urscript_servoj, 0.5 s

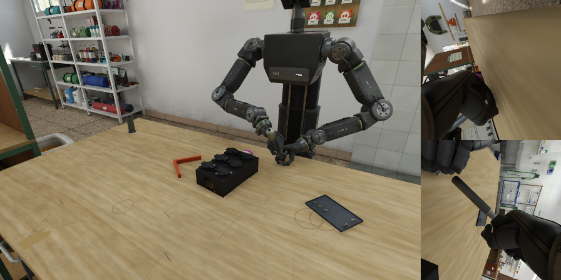R joints 42 19 -71 94 33 -31 -49, 515 107 105, 75 22 -62, -25 97 4, 0, tips 30 53 86, 16 29 61, 5 26 63, -7 23 60, -18 23 59. L joints -8 39 -41 110 5 -13 -50, 408 103 4, 85 1 -53, -1 100 -1, 0, tips 15 -34 90, 16 -45 91, 6 -37 56, -8 -35 51, -18 -34 45. Torso joints 751. Base. Camera 1338 426 577, -72 -55 -42, -59 81 -5
servoj([0.7263, 0.3290, -1.2416, 1.6338, 0.5764, -0.5330, -0.8551]) # right
rq_move(255) # right
set_thumb([0.030, 0.053, 0.086]) # right
set_index([0.016, 0.029, 0.061]) # right
set_middle([0.005, 0.026, 0.063]) # right
set_ring([-0.007, 0.023, 0.060]) # right
set_little([-0.018, 0.023, 0.059]) # right
servoj([-0.1312, 0.6782, -0.7199, 1.9137, 0.0852, -0.2239, -0.8681]) # left
rq_move(255) # left
set_thumb([0.015, -0.034, 0.090]) # left
set_index([0.016, -0.045, 0.091]) # left
set_middle([0.006, -0.037, 0.056]) # left
set_ring([-0.008, -0.035, 0.051]) # left
set_little([-0.018, -0.034, 0.045]) # left
set_torso([0.751])
set_base([0.000, 0.000, 0.0000])

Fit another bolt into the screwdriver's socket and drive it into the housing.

servoj([0.7003, 0.3287, -1.2415, 1.6379, 0.5494, -0.5288, -0.8485]) # right
set_thumb([0.029, 0.055, 0.085]) # right
set_index([0.016, 0.037, 0.045]) # right
set_middle([0.005, 0.038, 0.047]) # right
set_ring([-0.009, 0.037, 0.043]) # right
set_little([-0.019, 0.034, 0.037]) # right
servoj([-0.1301, 0.6778, -0.7206, 1.9120, 0.0852, -0.2231, -0.8683]) # left
set_thumb([0.015, -0.036, 0.089]) # left
set_index([0.016, -0.043, 0.089]) # left
set_base([0.000, 0.000, -0.0001])
